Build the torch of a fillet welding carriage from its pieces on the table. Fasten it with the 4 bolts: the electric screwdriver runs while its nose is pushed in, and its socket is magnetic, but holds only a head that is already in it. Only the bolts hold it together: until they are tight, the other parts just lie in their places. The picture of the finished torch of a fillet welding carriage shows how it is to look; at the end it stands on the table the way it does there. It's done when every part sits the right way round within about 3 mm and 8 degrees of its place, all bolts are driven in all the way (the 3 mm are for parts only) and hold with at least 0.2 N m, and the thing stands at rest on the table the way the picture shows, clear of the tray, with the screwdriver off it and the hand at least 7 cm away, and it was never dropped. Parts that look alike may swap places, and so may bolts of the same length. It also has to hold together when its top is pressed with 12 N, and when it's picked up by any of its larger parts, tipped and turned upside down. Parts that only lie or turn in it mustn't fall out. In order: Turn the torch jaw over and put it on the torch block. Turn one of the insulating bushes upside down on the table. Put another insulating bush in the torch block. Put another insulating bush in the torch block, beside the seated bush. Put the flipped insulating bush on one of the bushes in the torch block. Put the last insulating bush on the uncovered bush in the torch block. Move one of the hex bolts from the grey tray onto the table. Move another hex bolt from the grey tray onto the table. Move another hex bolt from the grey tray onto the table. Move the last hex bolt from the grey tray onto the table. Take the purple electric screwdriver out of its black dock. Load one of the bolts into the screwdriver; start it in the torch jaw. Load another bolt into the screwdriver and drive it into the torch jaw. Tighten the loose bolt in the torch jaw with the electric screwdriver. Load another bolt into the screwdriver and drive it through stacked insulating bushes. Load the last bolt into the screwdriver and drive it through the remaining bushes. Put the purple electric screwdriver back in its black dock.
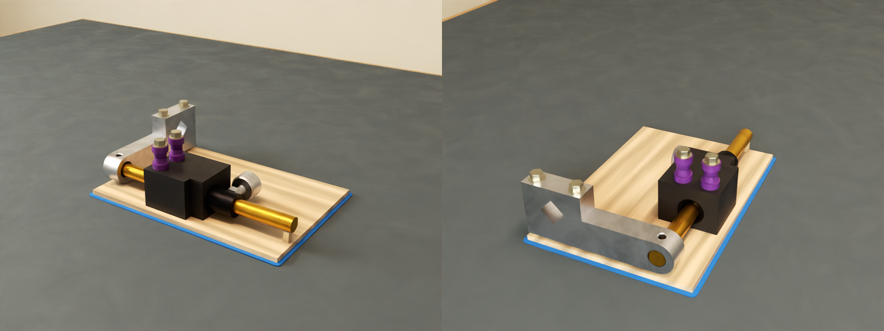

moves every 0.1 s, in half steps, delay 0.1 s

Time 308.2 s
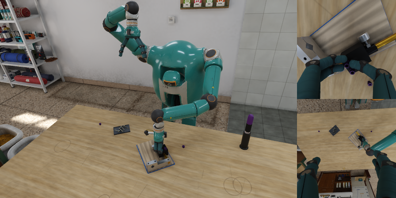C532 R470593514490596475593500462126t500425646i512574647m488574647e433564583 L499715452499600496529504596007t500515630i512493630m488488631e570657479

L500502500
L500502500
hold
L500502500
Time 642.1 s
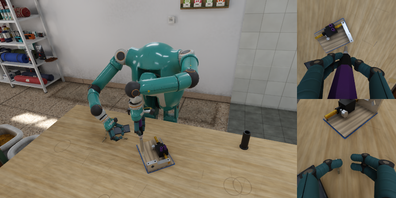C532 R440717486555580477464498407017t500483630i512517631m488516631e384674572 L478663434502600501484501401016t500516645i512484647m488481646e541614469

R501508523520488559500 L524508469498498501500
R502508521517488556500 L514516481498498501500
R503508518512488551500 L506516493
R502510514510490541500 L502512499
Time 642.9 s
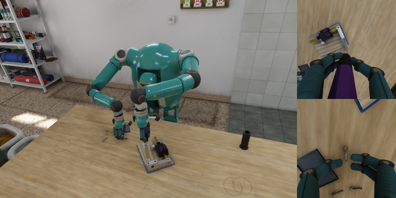C532 R438723493499600496478496402017t500483630i512517631m488516631e389665551 L482666427502600500486500401016t500516645i512484647m488481646e543615469

hold
hold
hold
hold
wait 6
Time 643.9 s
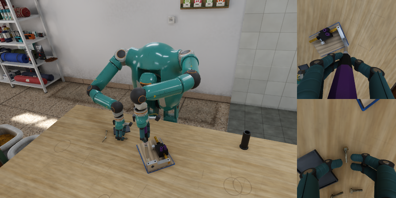C532 R439724493499600496478496402017t500483630i512517631m488516631e389666551 L482666427502600500486500401016t500516645i512484647m488481646e543615469

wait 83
L500500500
L501502497
L501502497
hold
hold
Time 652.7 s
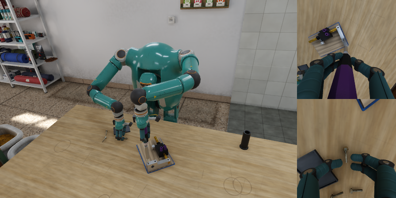C532 R439724493499600496478496402017t500483630i512517631m488516631e389666551 L482667427502600500486500401016t500516645i512484647m488481646e543615469

hold
hold
hold
hold
hold
hold
hold
hold
hold
hold
hold
hold
hold
hold
hold
hold
hold
hold
hold
hold
hold
hold
hold
hold
hold
hold
hold
hold
hold
hold
hold
hold
hold
hold
hold
hold
Li500526488
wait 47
L500500500
hold
L500502500
hold
L501502502
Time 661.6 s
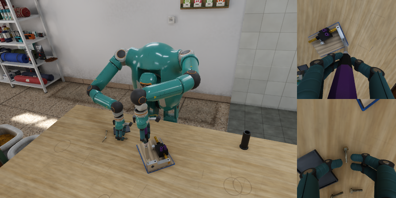C532 R439724493499600496478496402017t500483630i512517631m488516631e389666551 L482668427502600500486500401016t500516645i512484647m488481646e543615469

hold
L502502499
hold
L500502500
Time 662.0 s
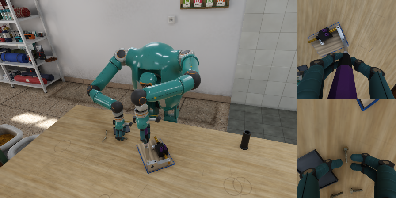C532 R439724493499600496478496402017t500483630i512517631m488516631e389666551 L483668427502600500486500401016t500516645i512484647m488481646e543616469

L498502501
L500502500
hold
hold
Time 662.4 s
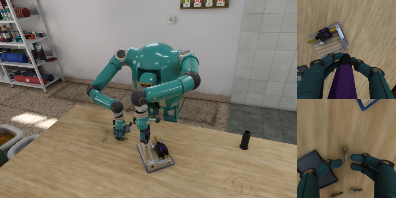C532 R439724493499600496478496402017t500483630i512517631m488516631e389666551 L483669427502600500486500401016t500516645i512484647m488481646e543616469

hold
hold
Le494536500
hold
hold
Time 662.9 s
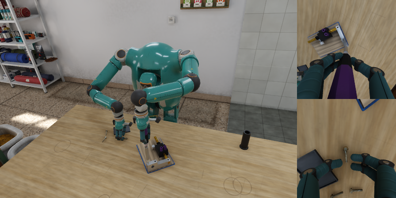C532 R439724493499600496478496402017t500483630i512517631m488516631e390665551 L483669427502600500486500401016t500516645i512484647m488481646e543621469

hold
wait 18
L499500503
L499504503
L499508503
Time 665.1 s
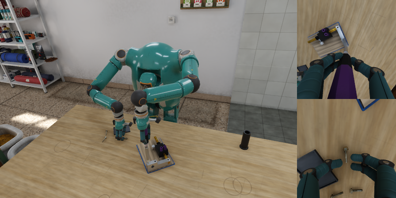C532 R439724493499600496478496402017t500483630i512517631m488516631e390665551 L483669427502600500486500401016t500516645i512484647m488481646e543621469

L499508503
L499508503
L501508502
L500510500
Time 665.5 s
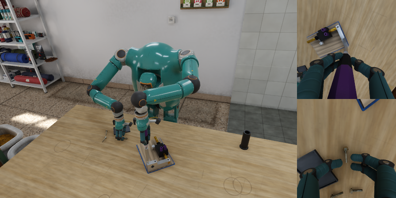C532 R439724493499600496478496402017t500483630i512517631m488516631e390665551 L482671427502600500486500401016t500516645i512484647m488481646e543622469

L500508500
L500508500
L500508500
L500508500
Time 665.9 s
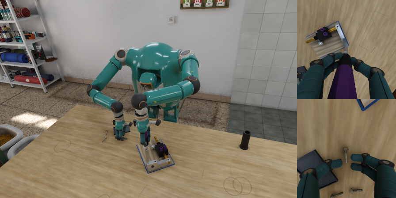C532 R439724493499600496478496402017t500483630i512517631m488516631e390665551 L482674427502600500486500401016t500516645i512484647m488481646e543623469

L500506500
L500504500
L500504500
L502504499
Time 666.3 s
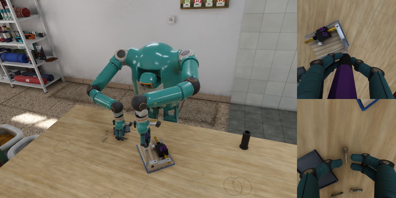C532 R439724493499600496478496402017t500483630i512517631m488516631e390665551 L482675427502600500486500401016t500516645i512484647m488481646e543624469

L502504499
L501504502
hold
hold
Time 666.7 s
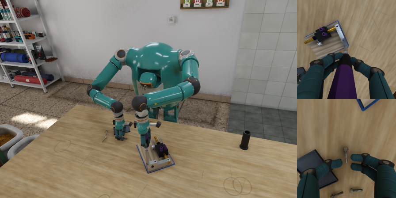C532 R439724493499600496478496402017t500483630i512517631m488516631e390665551 L482676427502600500486500401016t500516645i512484647m488481646e543625469

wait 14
L500506500
L500510500
L500512500
R500500500
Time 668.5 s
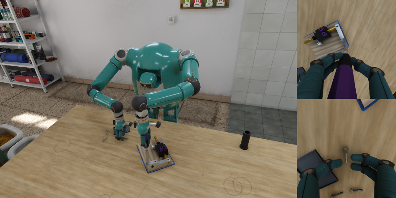C532 R439724493499600496478496402017t500483630i512517631m488516631e390665551 L482676427502600500486500401016t500516645i512484646m488481646e543625469

hold
R500500500
hold
hold
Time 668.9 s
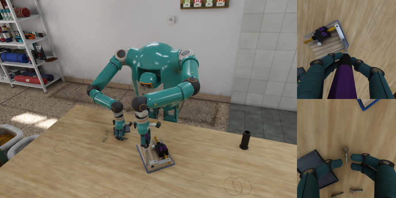C532 R439724493499600496478496402017t500483630i512517631m488516631e390665551 L482677427502600500486500401016t500516645i512484646m488481646e543625469

hold
hold
hold
hold
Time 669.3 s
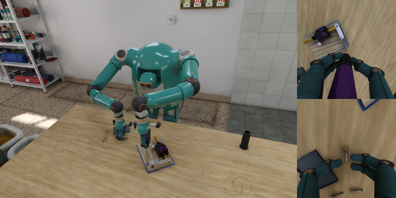C532 R439724493499600496478496403017t500483630i512517631m488516631e389665551 L482677427502600500486500401016t500516645i512484646m488481646e543625469

hold
hold
hold
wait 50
L500502500
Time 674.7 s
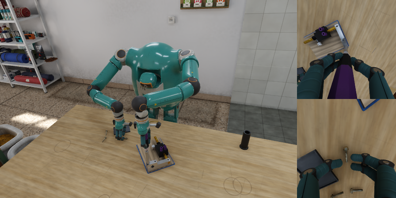C532 R439724493499600496478496402017t500483630i512517631m488516631e389665551 L482677427502600500486500401016t500516645i512484646m488481646e543625469

L502496499
L502490499
L500484500
L498476501
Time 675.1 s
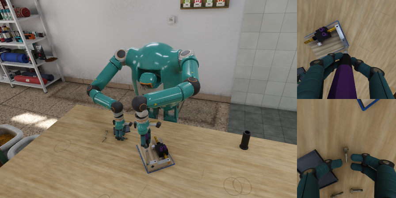C532 R439724493499600496478496402017t500483630i512517631m488516631e389666551 L483676427502600500486500401016t500516645i512484647m488481646e543625469

L499476503
L500482500
L502486499
L500488500
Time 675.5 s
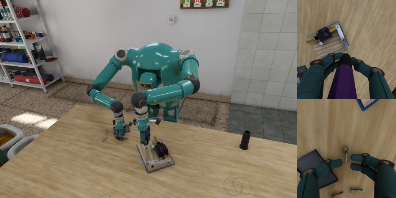C532 R439724493499600496478496403017t500483630i512517631m488516631e389665551 L482671427502600500486500401016t500516645i512484647m488481646e543623469

L500492500
L500496500
L500498500
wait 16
Li500526487
hold
hold
hold
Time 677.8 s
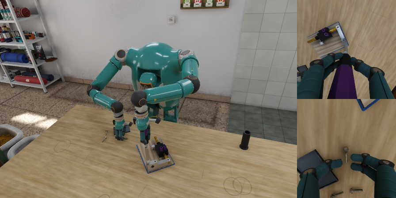C532 R439724493499600496478496402017t500483630i512517631m488516631e389665551 L483670427502600500486500401016t500516645i512484646m488481646e543622469

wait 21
R500502500
R500506500500498500500
R500510500
R500510500500498500500
R500510500
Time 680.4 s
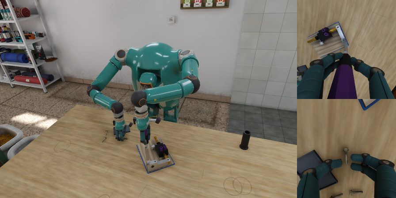C532 R439725493499600496479496402017t500483630i512517631m488516631e390666552 L483670427502600500486500401016t500516645i512484646m488481646e543622469

R500510500
R501510502
R501508502
R500506500
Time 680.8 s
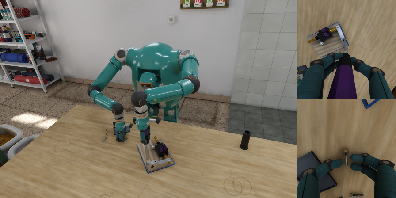C532 R439728493499600496480496402017t500483630i512517631m488516631e390667552 L483670427502600500486500401016t500516645i512484646m488481646e543622469

R500504500
R500504500
R500506500
R500500500
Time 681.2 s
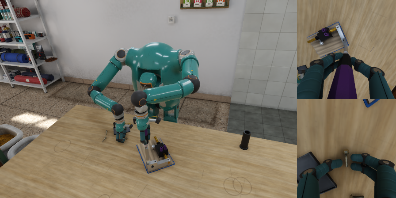C532 R439729493499600496480496402017t500483629i512517631m488516631e390667552 L483670427502600500486500401016t500516645i512484646m488481646e543622469

Ri500499499
Rt500499500
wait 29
R501502502
hold
Rt500505500i500495500m500494499
R500502500
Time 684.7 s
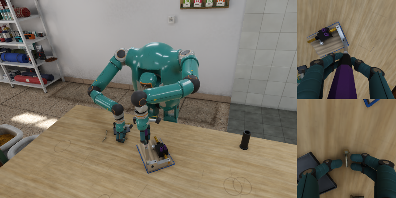C532 R439729493499600496480496402017t500482629i512516630m488516631e390667552 L483670427502600500486500401016t500516645i512484646m488481646e543622469

Ri500495500
Rt500503500i500495500m500495500
Rt500503500i500495500m500496500
Ri500495500m500496500
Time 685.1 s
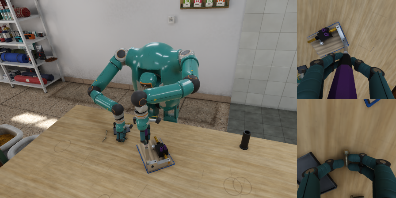C532 R439729493499600496480496402005t500487629i512510630m488509630e390667552 L483670427502600500486500401016t500516645i512484646m488481646e543622469

Rt500504500i500495500m500495500
Rt500499500i500500499m500499500
R500500500t500501499i500499499m500499499
Rt500503498i500498498m500498498
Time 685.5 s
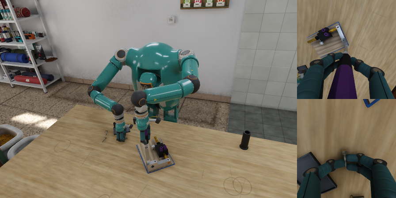C532 R439729493499600496480496402001t500489629i512507631m488507631e390667552 L483670427502600500486500401016t500516645i512484646m488481646e543622469

Rt500504498i500497498
Rt500505498i500496498m500496498
R500502500
hold
